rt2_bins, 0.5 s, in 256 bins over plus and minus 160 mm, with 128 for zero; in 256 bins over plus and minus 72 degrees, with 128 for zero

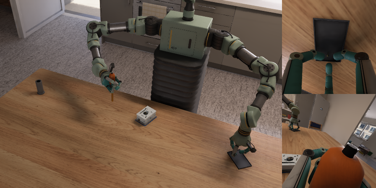R 515 -238 218, 62 79 3, 78 -61 -13, 0, tips 0 0 136, -15 -16 80, 1 -1 86. L 511 457 18, 0 0 -100, 95 -30 0, 26, tips 0 21 132, 18 -10 132, -18 -10 133. Base. Camera 1637 313 1158, -74 -27 -61, -37 93 4

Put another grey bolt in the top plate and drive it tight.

0 128 128 128 128 128 128 251 128 128 128 129 128 128 127 128 129 127 129 128 128 128 123 212 128 126 128 127 128 128 129 129 128 128 128 128
